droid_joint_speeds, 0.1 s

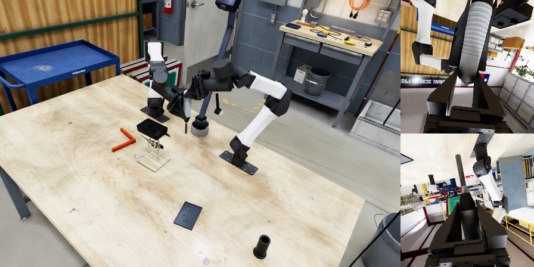R joints 51 -3 99 32 42 -30, 222 75 243, -25 88 -41, -96 -27 2, 36. L joints 32 -34 102 44 50 -13, 222 79 355, 26 -92 -28, 96 28 -2, 36. Camera 1019 725 921, -65 -46 -60, -63 77 9

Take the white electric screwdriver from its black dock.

[-0.01, 0.01, -0.01, -0.01, -0.01, -0.02, 0.66, 0.01, 0.00, -0.01, 0.01, 0.03, -0.02, 0.66]
